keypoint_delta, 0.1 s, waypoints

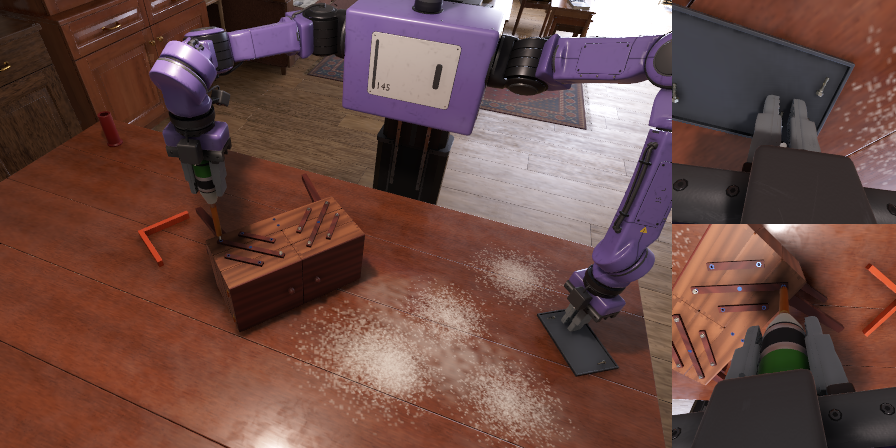R -219 483 604, -1 100 0, -99 -1 12, 37. L 534 764 514, -2 100 0, -30 0 95, 10. Base. Camera 785, 2 69 73, 100 -3 0

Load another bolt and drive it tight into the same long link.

R500501501491499501510500499 L501504500500500500499500500 B500500499
